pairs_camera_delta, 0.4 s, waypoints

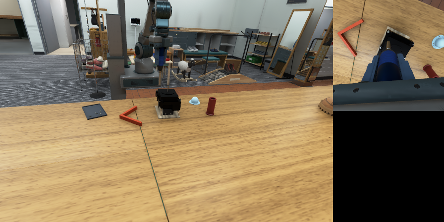R -31 -248 867, -6 88 47, 76 -27 60, 33. Base. Camera 458, 6 -88 -47

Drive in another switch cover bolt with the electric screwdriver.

position x=+55 y=+5 z=-51 grip=-10 | base forward=+0 left=+0 turn_left=+0.0
